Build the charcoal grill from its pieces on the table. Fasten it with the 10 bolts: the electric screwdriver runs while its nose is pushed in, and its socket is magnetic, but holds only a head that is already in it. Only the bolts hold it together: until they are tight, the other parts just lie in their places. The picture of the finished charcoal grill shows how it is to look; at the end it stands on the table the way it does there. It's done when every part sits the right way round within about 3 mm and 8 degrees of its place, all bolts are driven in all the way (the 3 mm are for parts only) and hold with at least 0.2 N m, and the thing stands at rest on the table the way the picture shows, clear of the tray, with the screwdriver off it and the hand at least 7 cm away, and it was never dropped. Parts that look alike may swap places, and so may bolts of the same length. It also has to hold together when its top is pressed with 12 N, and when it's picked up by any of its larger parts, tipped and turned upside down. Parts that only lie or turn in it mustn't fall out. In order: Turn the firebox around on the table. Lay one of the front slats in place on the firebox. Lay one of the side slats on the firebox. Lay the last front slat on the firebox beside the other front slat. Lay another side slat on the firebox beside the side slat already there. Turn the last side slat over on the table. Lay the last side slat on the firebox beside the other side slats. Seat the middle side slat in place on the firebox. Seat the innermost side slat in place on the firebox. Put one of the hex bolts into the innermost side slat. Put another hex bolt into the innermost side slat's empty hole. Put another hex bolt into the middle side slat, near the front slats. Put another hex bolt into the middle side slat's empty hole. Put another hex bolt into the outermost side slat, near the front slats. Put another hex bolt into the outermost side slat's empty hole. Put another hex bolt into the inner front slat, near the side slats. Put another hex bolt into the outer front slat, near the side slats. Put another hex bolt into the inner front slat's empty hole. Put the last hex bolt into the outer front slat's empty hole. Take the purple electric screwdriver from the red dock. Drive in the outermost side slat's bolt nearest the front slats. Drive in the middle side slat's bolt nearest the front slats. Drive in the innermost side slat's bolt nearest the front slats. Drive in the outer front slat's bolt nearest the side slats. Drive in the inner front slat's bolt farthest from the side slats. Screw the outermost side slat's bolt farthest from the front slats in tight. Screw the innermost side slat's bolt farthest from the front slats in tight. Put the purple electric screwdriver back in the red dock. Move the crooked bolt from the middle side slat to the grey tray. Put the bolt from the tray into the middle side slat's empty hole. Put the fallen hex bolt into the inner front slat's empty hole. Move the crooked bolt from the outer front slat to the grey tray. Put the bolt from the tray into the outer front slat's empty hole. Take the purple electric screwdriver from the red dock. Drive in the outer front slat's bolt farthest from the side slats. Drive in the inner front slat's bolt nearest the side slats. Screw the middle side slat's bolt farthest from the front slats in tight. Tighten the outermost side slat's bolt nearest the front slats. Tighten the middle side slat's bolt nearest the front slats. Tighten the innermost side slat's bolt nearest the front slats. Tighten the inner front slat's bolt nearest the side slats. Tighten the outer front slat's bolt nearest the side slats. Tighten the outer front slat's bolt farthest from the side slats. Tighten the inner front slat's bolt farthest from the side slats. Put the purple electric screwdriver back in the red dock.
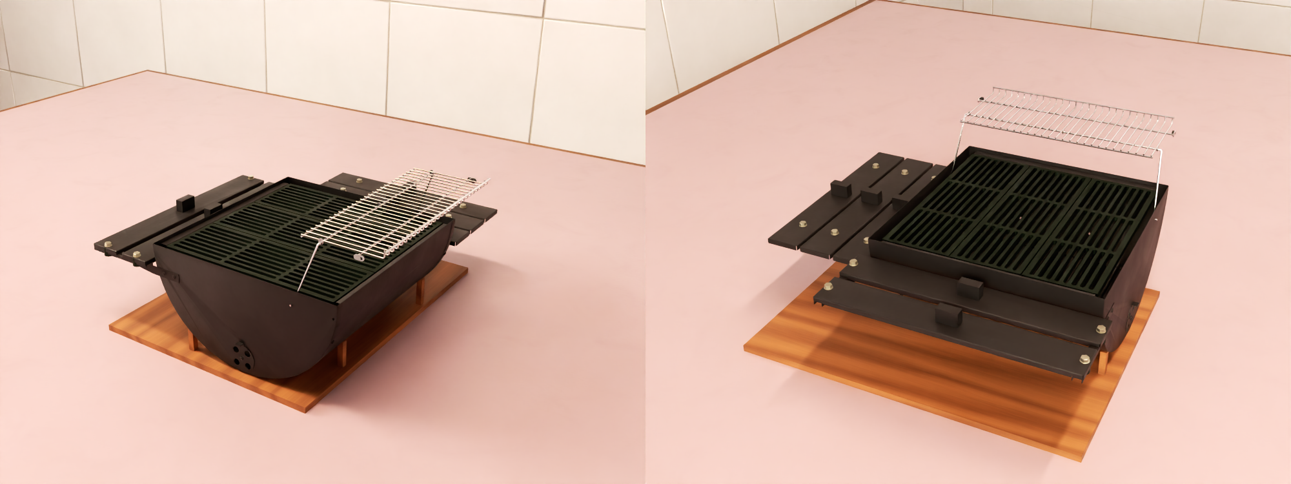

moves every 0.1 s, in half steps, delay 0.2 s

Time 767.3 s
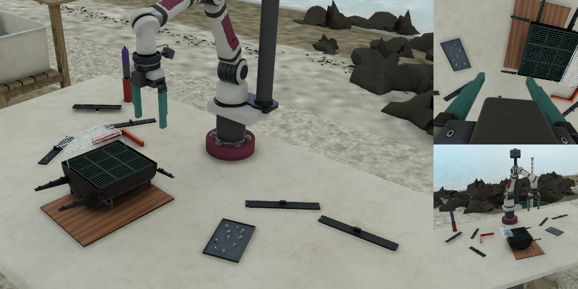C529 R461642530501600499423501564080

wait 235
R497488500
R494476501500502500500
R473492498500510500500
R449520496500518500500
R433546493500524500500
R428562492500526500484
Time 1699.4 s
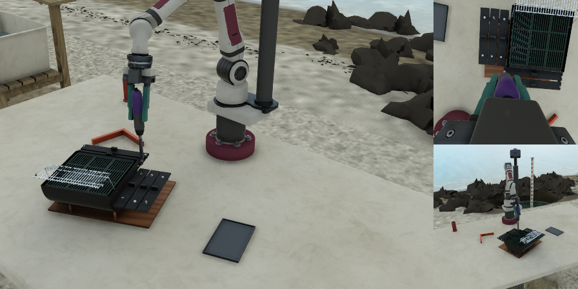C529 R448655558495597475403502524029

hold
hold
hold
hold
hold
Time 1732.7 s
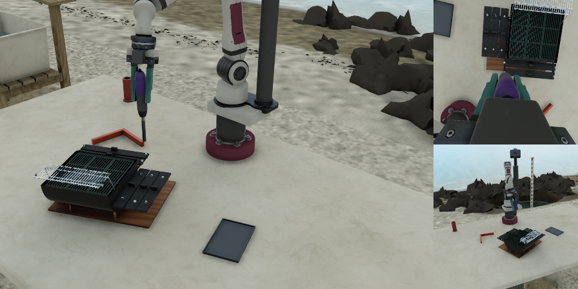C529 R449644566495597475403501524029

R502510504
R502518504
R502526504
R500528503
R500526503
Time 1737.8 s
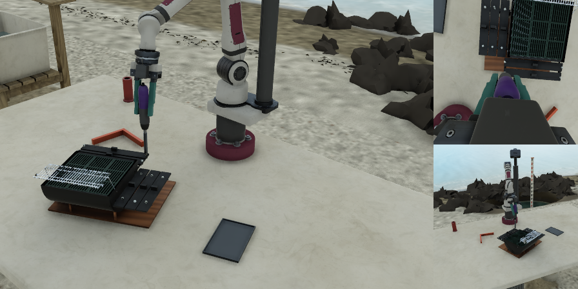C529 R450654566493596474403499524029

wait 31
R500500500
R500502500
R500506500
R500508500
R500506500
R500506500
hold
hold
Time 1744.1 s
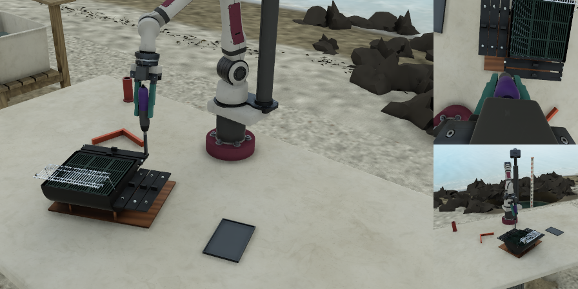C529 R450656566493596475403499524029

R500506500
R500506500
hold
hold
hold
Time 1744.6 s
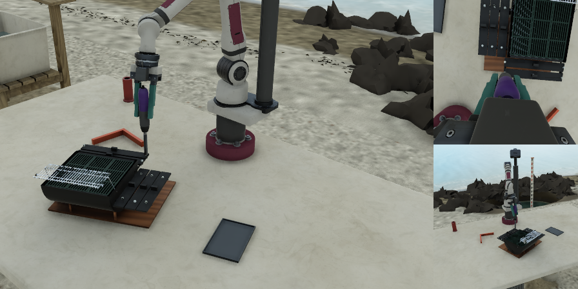C529 R450656566493596474403499524029

hold
hold
hold
hold
R500504500
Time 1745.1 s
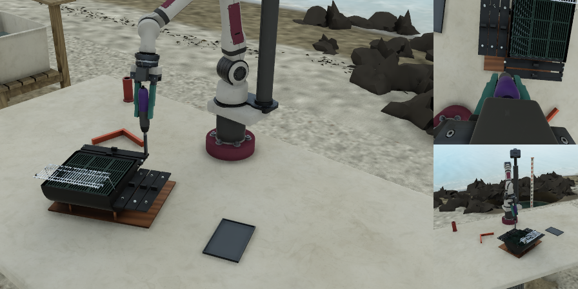C529 R450656566493596474403499524029

R500500500
R500498500
hold
hold
hold
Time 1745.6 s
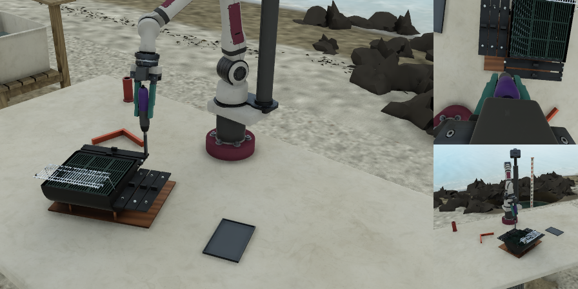C529 R450656566493596474403499524029

hold
hold
hold
hold
hold
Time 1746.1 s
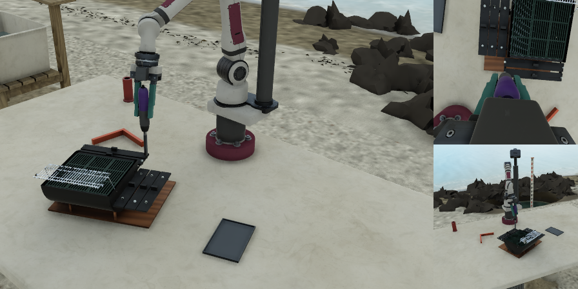C529 R450656566493596474403499524029

hold
hold
hold
hold
hold
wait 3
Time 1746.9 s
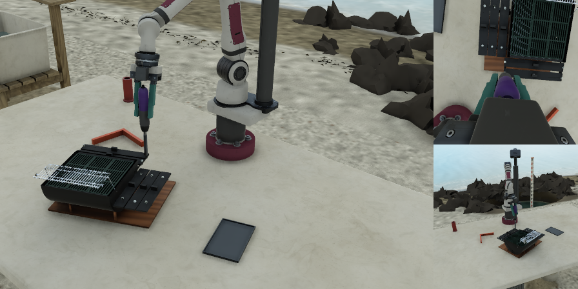C529 R450656566493596474403499524029

hold
hold
hold
hold
hold
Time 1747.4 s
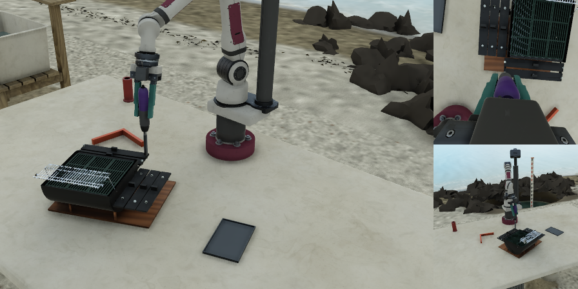C529 R450656566493596474403499524029

hold
hold
hold
hold
hold
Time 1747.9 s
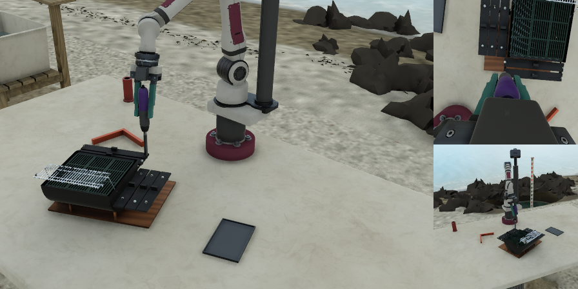C529 R450656566493596474403499524029

hold
hold
hold
hold
hold
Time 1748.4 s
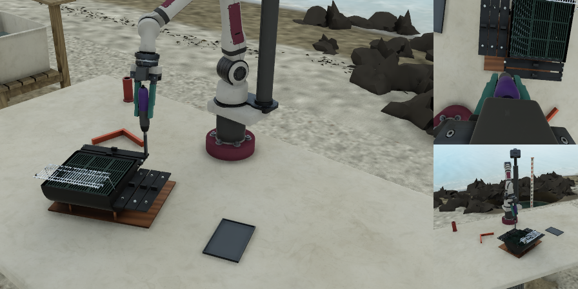C529 R450656566493596474403499524029

hold
hold
hold
hold
hold
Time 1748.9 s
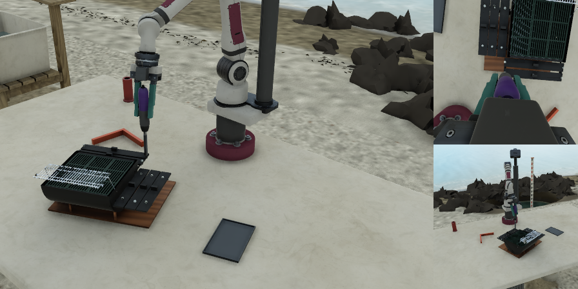C529 R450656566493596474403499524029

hold
hold
hold
hold
hold
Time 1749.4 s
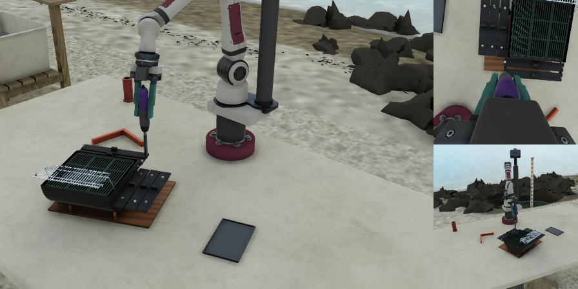C529 R450656566493596474403499524029

hold
hold
hold
hold
hold
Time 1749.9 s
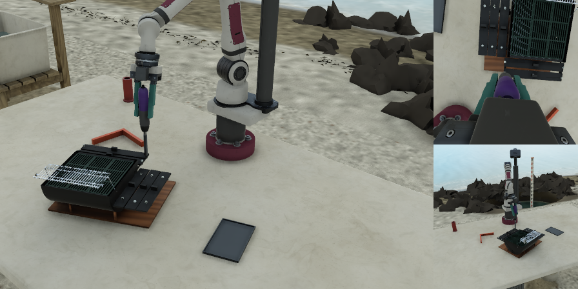C529 R450656566493596474403499524029

hold
R500500500
R500492500
R500478500
R494458501
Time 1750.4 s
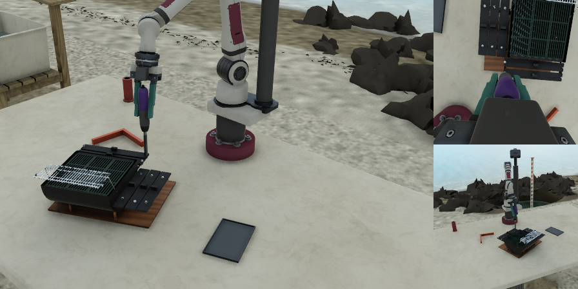C529 R450656566493596474403499524029

R487446503
R464448509
R438458516
R420476522
R411490525500502500500
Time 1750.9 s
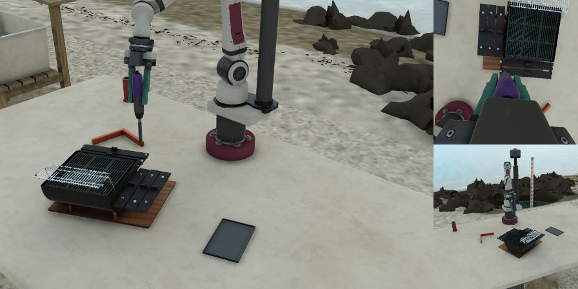C529 R443644568493596474403500524029

R407498527
R406502526
R406502523502500501500
R407500524
R410500524
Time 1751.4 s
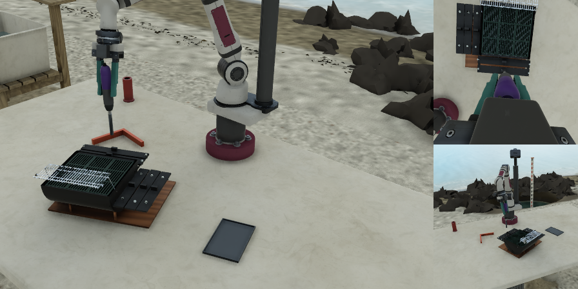C529 R422643574495597474403501525029

R419500519499500502500
R439502514
R461504509
R479502506
R493500502
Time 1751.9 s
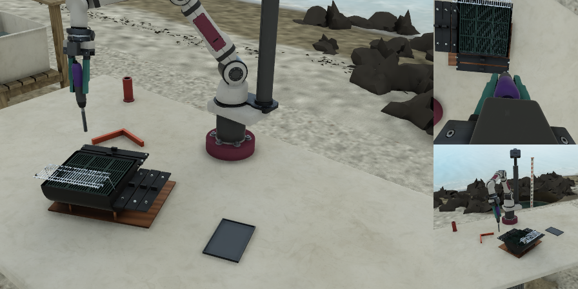C529 R401643579495597475403502524029

hold
hold
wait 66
R500502500
R500506500500500503500
R500508500
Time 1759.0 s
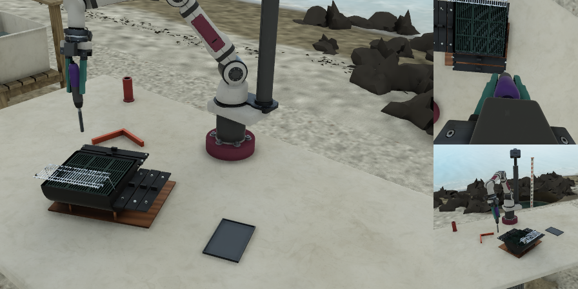C529 R400643579495597475403501524029

R500510497
R498516496
R499524494
R500528497
R498528499
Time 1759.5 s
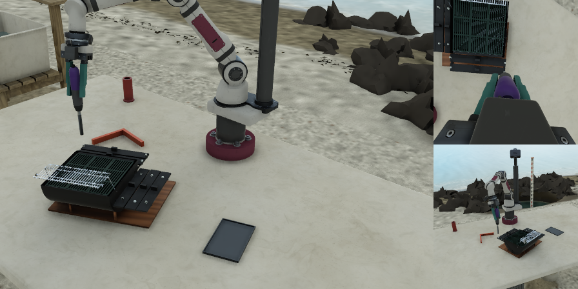C529 R400647579494597475403500524029

R500522500
R500514500
R500508500
R500504500
R500502500
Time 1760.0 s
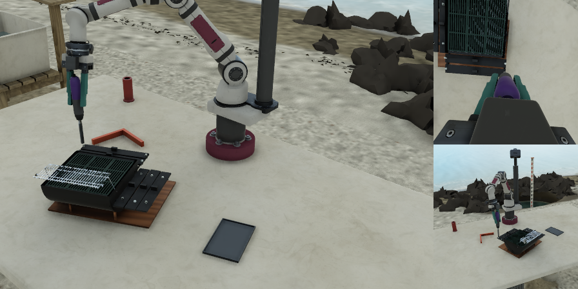C529 R400654578493597475403500524029

hold
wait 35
R500500500
hold
R500502500
R500504500
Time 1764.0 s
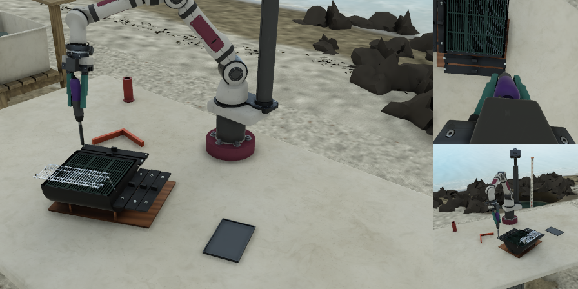C529 R400654578493597475403500524029

hold
R503502500
hold
R504502498
R506502499
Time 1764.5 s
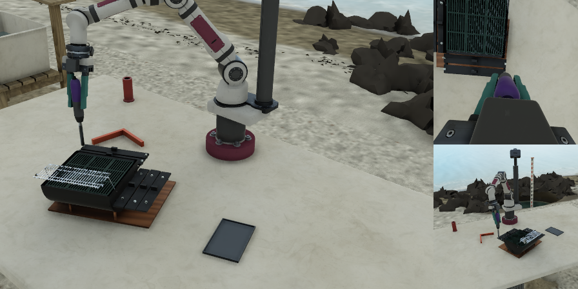C529 R400655578493596475403499524029

hold
R503502500
R504502498
hold
hold
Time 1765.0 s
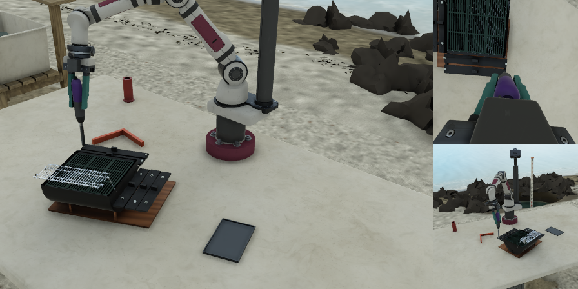C529 R401655578493597475403499524029

hold
hold
R499502502
hold
R500500500
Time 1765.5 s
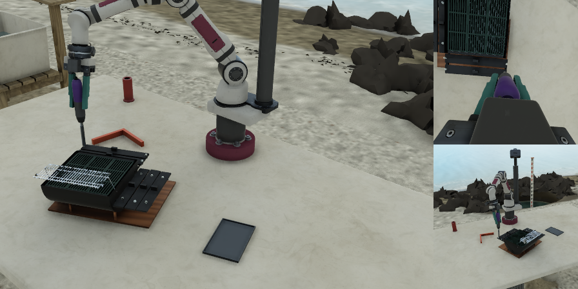C529 R401655578493597475403499524029

R500498500
R500496500
R500494500
R500492500
hold
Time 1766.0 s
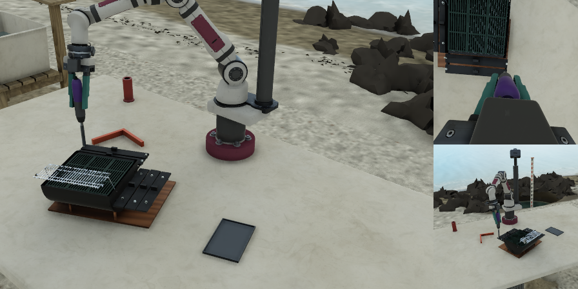C529 R401655578494597475403500524029

hold
hold
hold
hold
hold
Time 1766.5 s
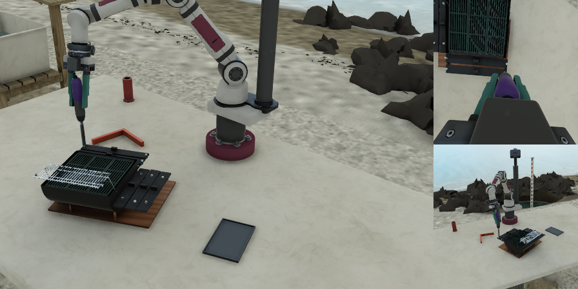C529 R401654578493597475403500524029

hold
R500490500
R500478500
R500464500
R499452502
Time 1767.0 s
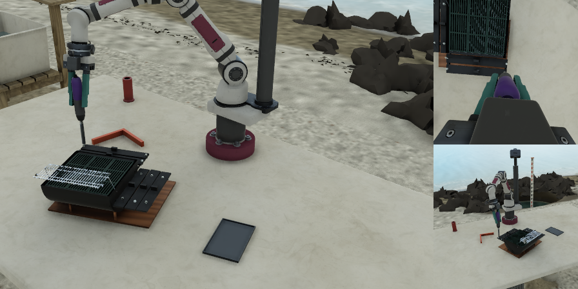C529 R401652578493597475403500524029

R496458505
R491474508500500497500
R492488506
hold
hold
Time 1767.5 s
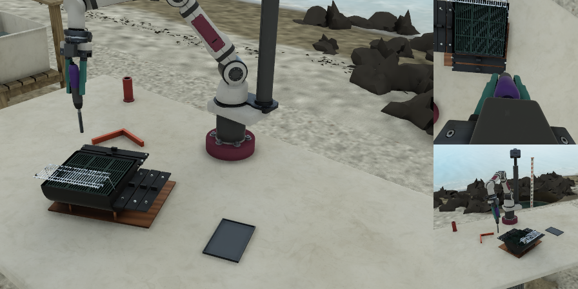C529 R400644579495597475403501524029

hold
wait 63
R500502500
R500508500500500503500
R500510497
R501510496
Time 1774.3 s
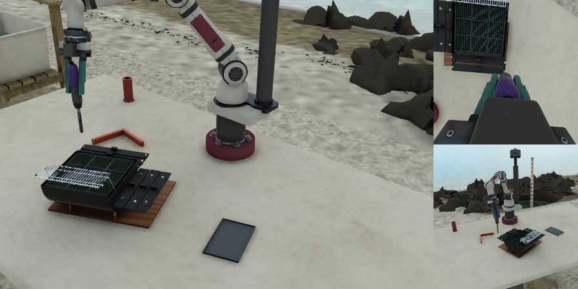C529 R399645579494597475403500524029

R501518496
R503526497
R501530498
R500526500
R500518500
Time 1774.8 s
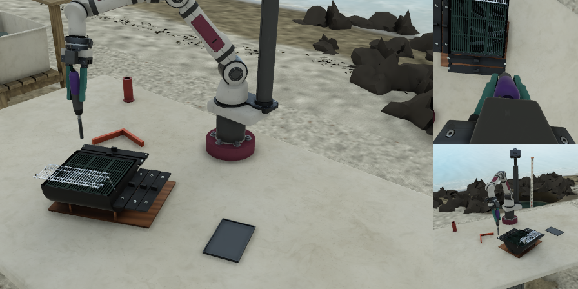C529 R400650578493597475403500524029

R502512501
R500508500
hold
R500500500
hold
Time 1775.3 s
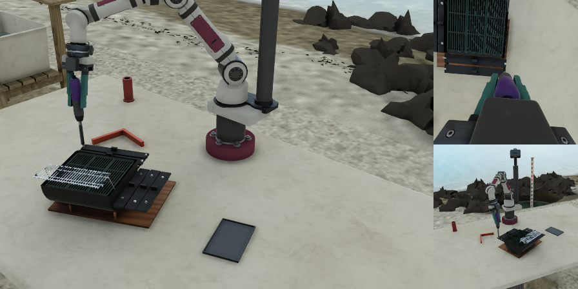C529 R400654578493597475403500524029

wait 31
R499500502
R499502502
R500504500
R501504498
hold
R503502500
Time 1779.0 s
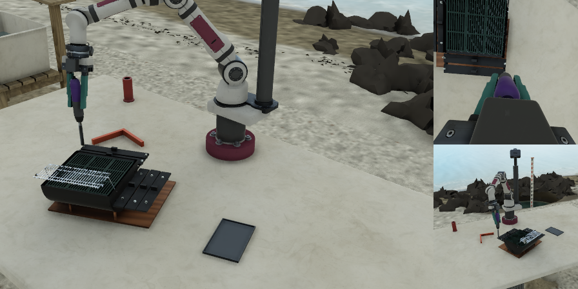C529 R400655578493597475403500524029

hold
R504502498
R504502498
R504502498
hold
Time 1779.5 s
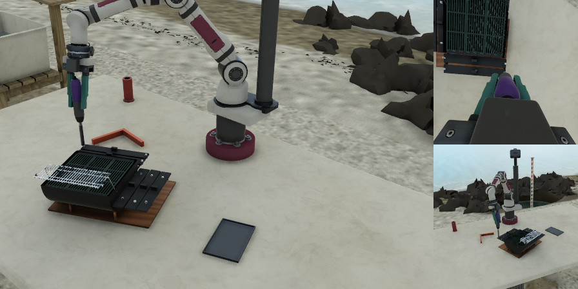C529 R400655578493597475403499524029

hold
hold
hold
hold
hold
